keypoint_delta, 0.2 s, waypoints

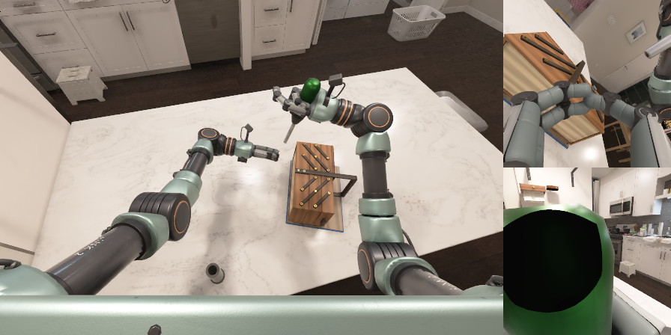R 56 333 441, -95 -15 28, 29 -2 96, 0, tips 0 5 137, 12 -31 60, -12 -32 62. L 90 579 431, 98 16 -13, 3 -73 -68, 0, tips 0 4 129, 12 -4 130, -12 -4 130. Base. Head 0 56. Camera 785, 0 83 56, 100 0 0

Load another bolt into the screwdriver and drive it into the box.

R499507499501502508502502507t500513493i500543461m500542458 L501499500t500497498i500503499m500502499 B500500500 E500500
